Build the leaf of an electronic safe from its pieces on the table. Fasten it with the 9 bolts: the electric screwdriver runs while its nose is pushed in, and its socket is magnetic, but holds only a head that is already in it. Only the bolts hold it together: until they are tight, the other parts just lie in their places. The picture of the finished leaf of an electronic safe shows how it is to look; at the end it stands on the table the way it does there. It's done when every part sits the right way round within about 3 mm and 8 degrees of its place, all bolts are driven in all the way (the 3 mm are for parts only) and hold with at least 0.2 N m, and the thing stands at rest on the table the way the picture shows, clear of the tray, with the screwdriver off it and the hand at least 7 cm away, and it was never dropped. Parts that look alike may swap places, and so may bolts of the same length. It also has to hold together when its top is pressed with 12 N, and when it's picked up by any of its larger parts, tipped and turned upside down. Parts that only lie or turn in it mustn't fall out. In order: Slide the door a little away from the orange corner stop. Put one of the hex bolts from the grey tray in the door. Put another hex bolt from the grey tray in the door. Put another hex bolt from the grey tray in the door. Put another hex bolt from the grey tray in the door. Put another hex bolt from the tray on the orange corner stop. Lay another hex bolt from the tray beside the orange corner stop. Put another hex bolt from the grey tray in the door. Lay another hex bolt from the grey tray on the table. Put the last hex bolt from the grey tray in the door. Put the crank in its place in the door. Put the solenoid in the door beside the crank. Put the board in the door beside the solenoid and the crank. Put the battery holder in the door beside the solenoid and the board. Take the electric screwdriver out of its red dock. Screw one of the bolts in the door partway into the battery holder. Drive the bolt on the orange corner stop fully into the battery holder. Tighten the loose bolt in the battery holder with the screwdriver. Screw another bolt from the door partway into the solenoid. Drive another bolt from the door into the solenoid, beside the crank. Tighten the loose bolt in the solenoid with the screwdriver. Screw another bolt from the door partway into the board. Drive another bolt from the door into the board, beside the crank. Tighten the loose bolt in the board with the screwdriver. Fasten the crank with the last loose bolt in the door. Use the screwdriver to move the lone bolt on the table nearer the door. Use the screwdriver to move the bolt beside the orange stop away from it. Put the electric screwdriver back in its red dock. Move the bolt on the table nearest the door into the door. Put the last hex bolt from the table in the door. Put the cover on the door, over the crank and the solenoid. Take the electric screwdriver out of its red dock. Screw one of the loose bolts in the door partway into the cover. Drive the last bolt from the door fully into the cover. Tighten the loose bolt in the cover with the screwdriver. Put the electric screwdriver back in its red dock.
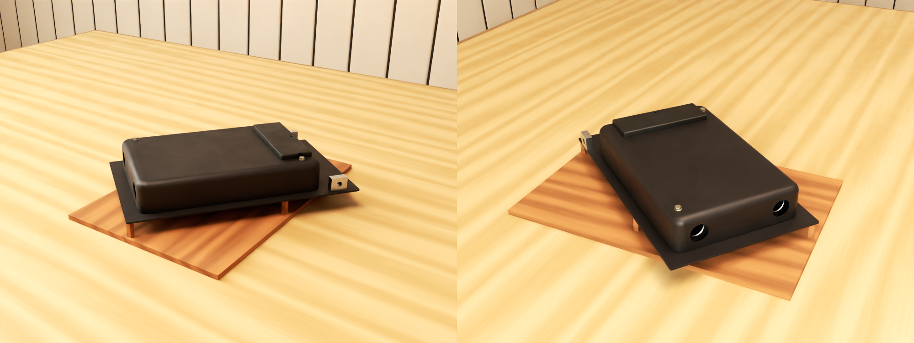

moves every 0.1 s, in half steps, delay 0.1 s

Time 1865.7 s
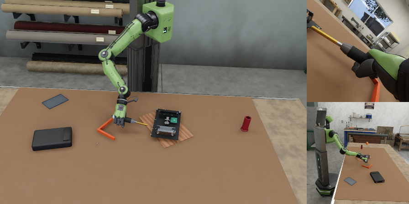C537 R461795573487595472497471404000t535564603i520537568m505537567r491534561e431729669

hold
Ri501507489
hold
hold
hold
Rm500508489
hold
Ri502507489
hold
hold
hold
hold
hold
Ri501507489
hold
hold
Rm500509490
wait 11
Ri500507489
hold
hold
hold
hold
Ri501507489
hold
hold
Rm501509490
hold
Ri502507489
hold
hold
hold
hold
hold
hold
R504500499500498500500i501507489m500508490
R510504494500496500500
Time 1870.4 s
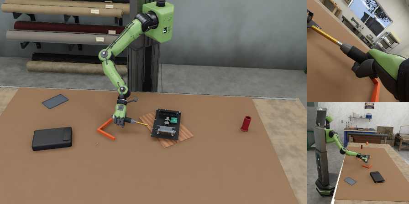C537 R461795573487595472497471404000t535564603i520537568m506537568r491534561e431729669

R512510493500496500500
R514512493502496500500
R514508495502496500500
R513508497500496500500m500508489
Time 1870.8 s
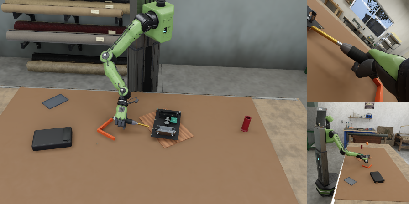C537 R463797572487595472499471404000t535564603i520537568m506537568r491534561e433732669

R509506496
R507506497500498500500
R507502497i500507489
hold
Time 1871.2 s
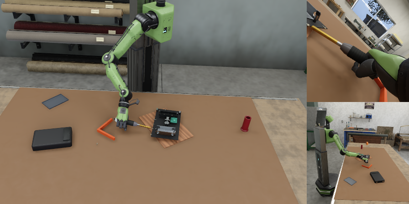C537 R465799571487595472501472404000t535564603i520537568m506537567r491534561e436735669

hold
hold
hold
Rm500509490
Ri501507489
hold
hold
hold
hold
Ri502507489
hold
hold
hold
hold
hold
hold
hold
Ri501507489
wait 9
Ri500507489
hold
hold
hold
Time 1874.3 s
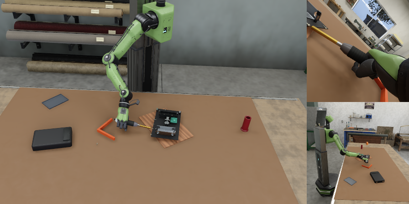C537 R465799570487595472502472404000t535564603i520537568m505537567r491534561e437735669

hold
hold
Ri501507489
hold
hold
hold
hold
Ri502507489
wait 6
Rr500510492
hold
hold
Ri501507489
hold
Rr499510493
hold
hold
hold
hold
Ri500507488
Rr498509492
hold
hold
Ri501507489
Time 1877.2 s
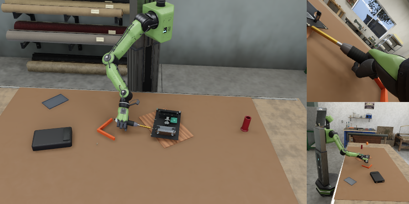C537 R465799570487595472502472404000t535564603i520537568m505537567r491534561e437735669

hold
hold
Rr500510493
hold
hold
hold
Ri502507489
hold
hold
hold
Ri501507489
hold
hold
hold
hold
hold
hold
hold
Rr499510493
hold
hold
hold
hold
hold
Ri501507490
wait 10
R502500509502502499500
R505500515502508499500
R503502521505512497500
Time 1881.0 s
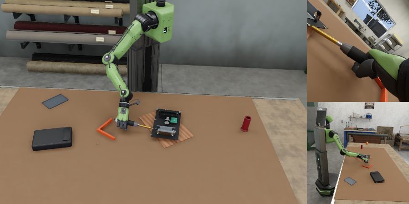C537 R465799571486595472501472404000t535564603i520537568m505537568r491534561e436735669

R503502523505514497500
R503504523505514497500
R506502520505512497500
R504504517505510497500
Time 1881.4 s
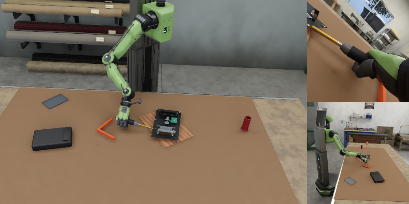C537 R466800575486596477491475404000t535564603i520537568m505537568r491534561e436736670

R505504514502508499500
R504504511502506499500
R504500509502504499500
R503500507502504499500
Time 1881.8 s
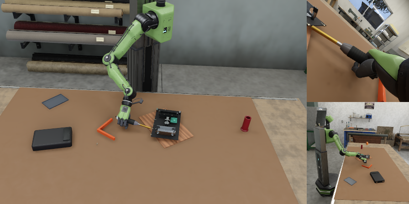C537 R466800578485597479485477404000t535564603i520537568m505537568r491534561e436737671

R503500505
hold
Rm500508489
hold
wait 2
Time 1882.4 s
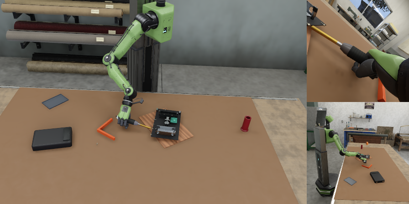C537 R466801578485597480484478404000t535564603i519537568m505537567r490534561e437737671

hold
hold
Ri500507489
Rr498509492
hold
hold
hold
Ri501507489m500509490
Rr500510493
hold
hold
Ri502507489
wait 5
Rm501509490
hold
hold
Ri501507490
hold
hold
Rm500509490
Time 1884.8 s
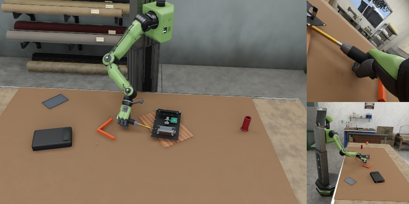C537 R466801578485597480484478404000t535564603i520537568m506537568r491534561e437737671

hold
hold
hold
hold
hold
Rr499510493
Rm499508490
hold
hold
hold
Ri500507489
hold
Rm501508490
Ri501507489
hold
hold
hold
hold
hold
hold
Ri502507489
Rm500508489
hold
hold
hold
Ri501507489
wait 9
Rm500509490r500509492
hold
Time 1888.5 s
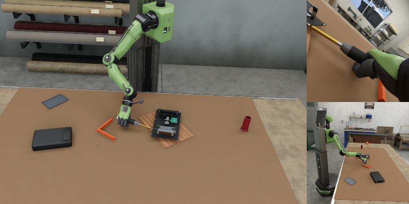C537 R466801578485597480484478404000t535564603i520537568m505537567r490534561e437737671

hold
hold
hold
Rr499510493
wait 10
Ri500507489
hold
hold
Ri501507489
Rr499509493
hold
hold
hold
hold
hold
hold
hold
Ri502507489
hold
hold
hold
Ri501507489
R503498503
R507498504
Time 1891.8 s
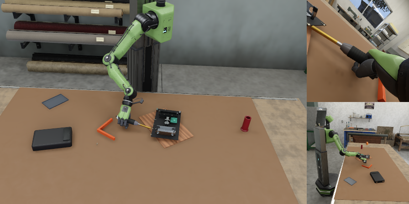C537 R466801578485597480484478404000t535564603i520537568m505537568r491534561e437737671

R507498504500498498500
R506498501
hold
hold
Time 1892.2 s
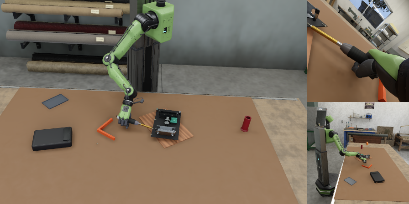C537 R467800578485597480485478404000t535564603i520537568m505537568r491534561e437737671

hold
hold
hold
hold
hold
Rm500508489
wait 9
R504500501
R504500499
hold
hold
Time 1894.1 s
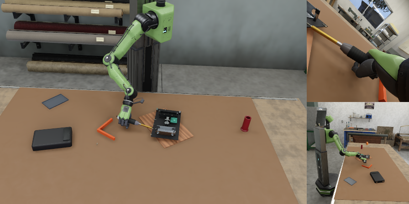C537 R467801578485597480485478404000t535564603i520537568m505537567r491534561e437738671

Rm500509490
hold
Ri500507489
hold
hold
Ri501507489
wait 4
Rm501509490
hold
hold
hold
Ri502507489
R504500501
hold
R504502501
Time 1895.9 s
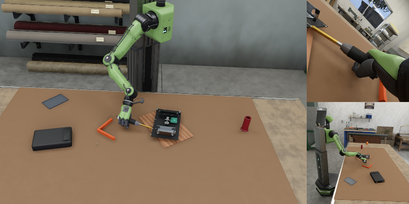C537 R467801578485597480485478404000t535564603i520537568m506537568r491534561e437738671

R502500499
R502500499i501507489m500508490
hold
R502500500
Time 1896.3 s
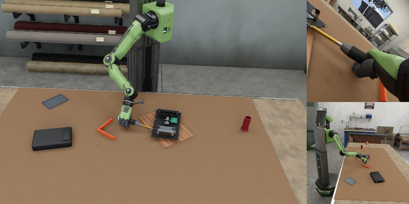C537 R468801578485597480485478404000t535564603i520537568m506537568r491534561e438738671

hold
R504500501
hold
Rm500508489r499509492
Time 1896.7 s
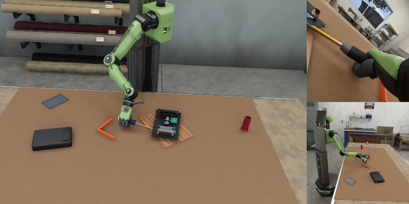C537 R468801577485597480485478404000t535564603i520537568m506537568r491534561e438738671

hold
hold
hold
Rr499510493
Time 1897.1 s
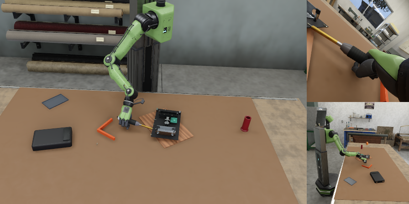C537 R468801577486597480485478404000t535564603i520537568m506537567r490534561e438739671

Rm499509490
hold
hold
Ri501507489
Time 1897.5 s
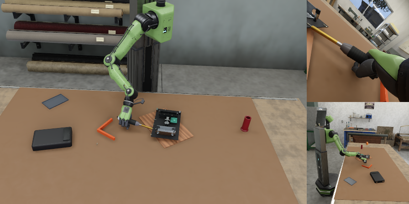C537 R468801577486597480485478404000t535564603i520537568m505537567r490534561e438739671

hold
Rm500509490
hold
Rm501509490
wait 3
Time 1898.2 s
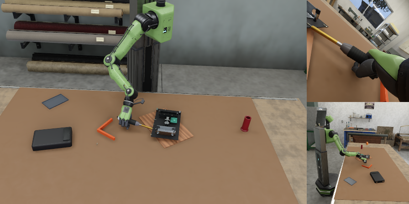C537 R468801577486597480485478404000t535564603i520537568m506537567r490534561e438739671

hold
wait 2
R503498503
hold
hold
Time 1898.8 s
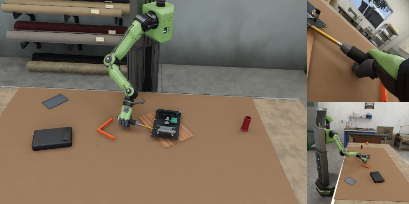C537 R468801577486597480485478404000t535564603i520537568m506537567r490534561e438739671

hold
hold
R502500500
Rr500510493
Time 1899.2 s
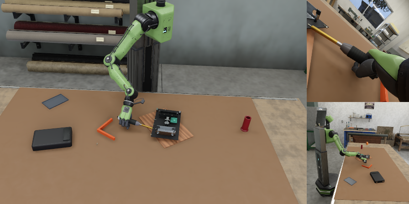C537 R468801578486597480485478404000t535564603i520537568m506537567r490534561e438739671

hold
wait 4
R501498502501500502500m500508490
hold
hold
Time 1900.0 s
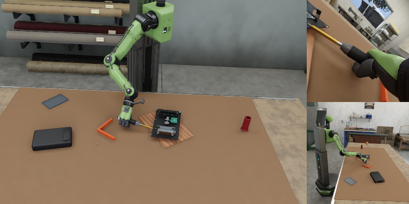C537 R468801578485597481485478404000t535564603i520537568m506537568r491534562e439739671

Rr499509492
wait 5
Rr499510493
R500498498
hold
R502496499m499508490
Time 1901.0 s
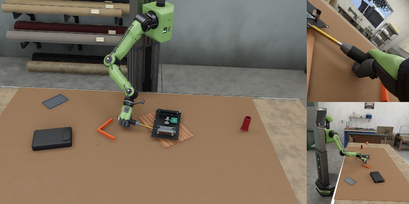C537 R468801578486597481484478404000t535564603i520537568m506537568r491534561e439739671

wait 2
R500494498
hold
R498494500m500508489
hold
R496494501
R496492501500500502500m501509490
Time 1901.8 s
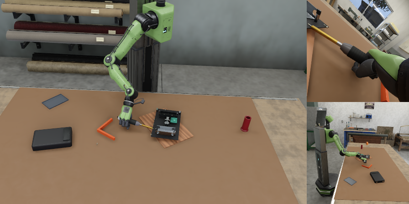C537 R468801578486597480484478404000t535564603i520537568m505537567r491534561e438739671

R496490501
R498490501500502502500
R499490504
hold
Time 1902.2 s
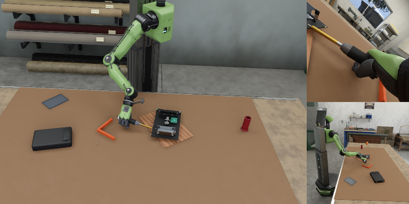C537 R468800578485597480484478404000t535564603i520537568m506537568r491534561e438738671

Rr499509492
hold
R502498500499500498500
hold
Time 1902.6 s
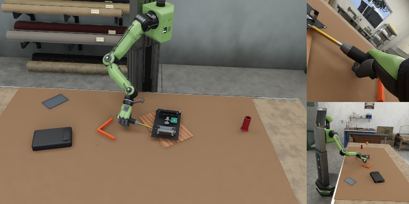C537 R467799578484597480484478404000t535564603i520537568m506537567r490534561e437737671

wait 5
Ri500507489
Rr499510493
hold
Ri501507489m500508489
hold
hold
hold
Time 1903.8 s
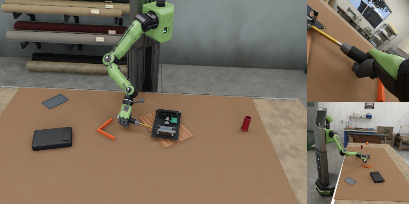C537 R467799578485597480484477404000t535564603i520537568m505537567r490534561e437737671

hold
hold
Rm500509490
hold
hold
Ri502507489
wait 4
Ri501507489
hold
hold
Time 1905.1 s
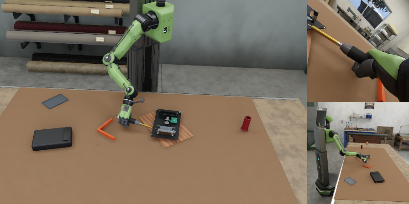C537 R467799578485597480484477404000t535564603i520537568m505537567r490534561e437737671

Rr500510493
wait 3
R501498502
R498476500498500501500
R496448499493502503500
R500422502489500504500
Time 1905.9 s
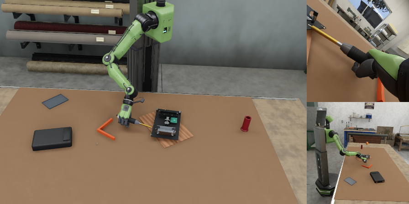C537 R467797578484596479484476404000t535564603i520537568m505537567r491534561e436736671

R507410506488498507500
R526414504489486512500r499509492
R545432502494474517500
R553454500498468518500
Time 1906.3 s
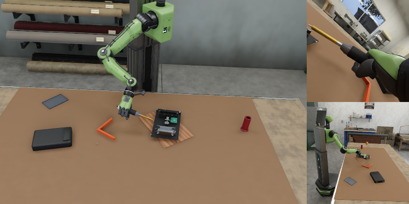C537 R469778578479593469492467406000t535564603i520537568m505537567r491534561e428722666

R556470497500466518500
R554478496500466518500r499510493
R554480496499466520500
R552478498497466520500
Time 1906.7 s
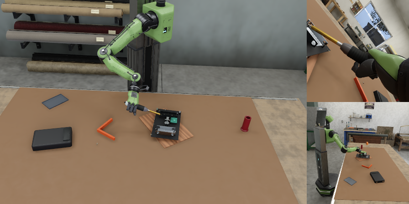C537 R479773577475590464516467407000t535564603i520537568m505537567r491534561e430723665

R552474498495466519500
R550470497493468519500
R548468495491468521500
R550466495489468520500
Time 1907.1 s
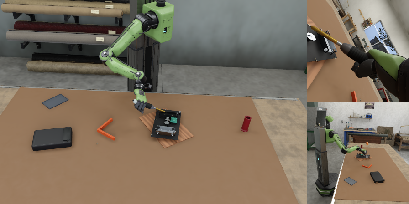C537 R489767576471584454542468415000t535564603i520537568m505537567r491534561e433727664

R552464498487468520500
R549464499487470520500
R546464498485472521500
R546462498483472521500
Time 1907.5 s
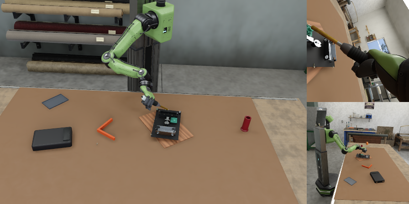C537 R499760574470575441564470430000t535564603i520537568m505537567r491534561e437730664

R544460498483472521500
R543458500481474520500
R541454499478476522500
R539452501478476522500
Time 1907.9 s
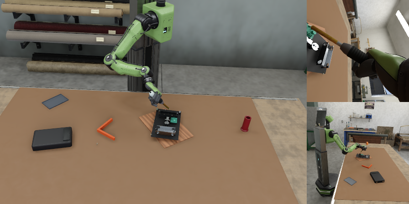C537 R509750572472559424583475450000t535564603i520537568m505537567r491534561e442734662

R536452502477476521500
R536450502477478521500r498509493
R536448502475480521500
R538446503473480520500
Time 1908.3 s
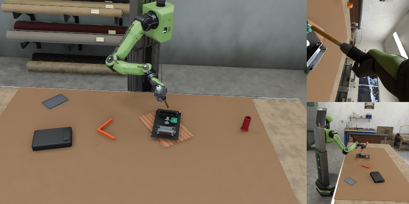C537 R516740572477543413592481466000t535564603i520537568m505537567r490534561e444735661

R538446505473482520500
R535448508473484520500i500507489
R533454510473484520500r500510493
R531486509477484519500
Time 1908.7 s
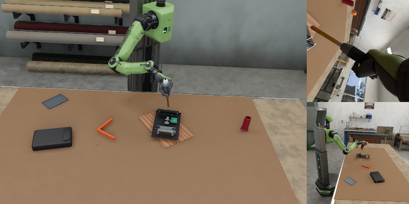C537 R524728572484522404598491481000t535564603i520537568m505537567r490534561e448737660

R527522506483484519500i501507489
R517550506493488513500
R504558507503494507500
R498556508505496503500
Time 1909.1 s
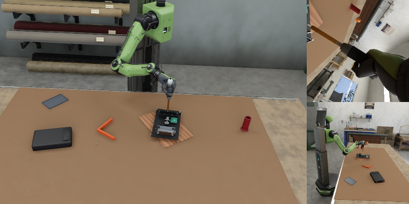C537 R530730572492507401600501492000t535564603i520537568m505537567r491534561e452742663

R496550509506498501500
R496530507506498501500
hold
hold
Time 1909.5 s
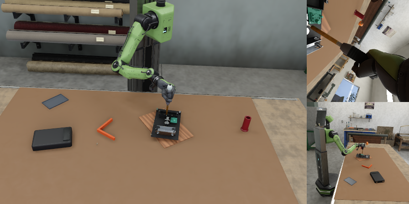C537 R530740573493510401600503494000t535564603i520537568m505537567r491534561e452745666

Ri502507489
R499500504
hold
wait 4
Ri501507489
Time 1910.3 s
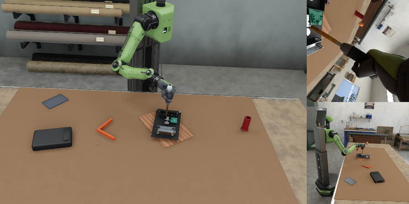C537 R530740573494511401600503494000t535564603i520537568m505537567r491534561e452745666

Rr499509492
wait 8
Rr499510493
hold
hold
hold
hold
hold
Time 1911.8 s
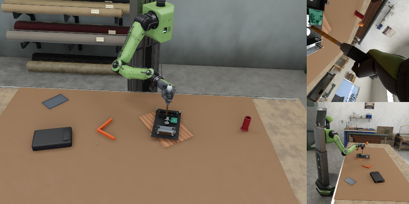C537 R530740573494511401600503494000t535564603i520537568m506537567r490534561e452745666

Rm501508489
hold
hold
hold
hold
Ri500507490m500509490
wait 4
Ri501507489
hold
hold
hold
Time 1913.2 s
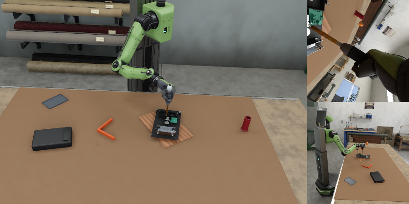C537 R530740573494511401600503494000t535564603i520537568m506537567r490534561e452745666

hold
hold
Ri502507489
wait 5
Rm500509490
hold
hold
hold
Ri501507489
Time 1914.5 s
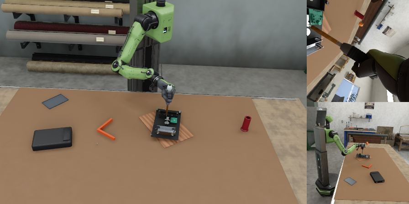C537 R530740573494511401600503494000t535564603i520537568m506537568r490534561e452745666

hold
hold
hold
hold
Rm499508490
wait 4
Rm500508490
hold
hold
Ri501507490m501508490
hold
Rr500510493
hold
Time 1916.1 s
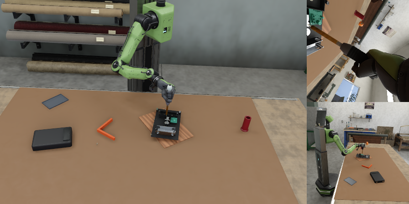C537 R530740573494511401600503494000t535564603i520537568m506537568r491534561e452745666

hold
hold
hold
hold
Rr499509492
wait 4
Rm500508489
Ri500507489
hold
Rr499510493
hold
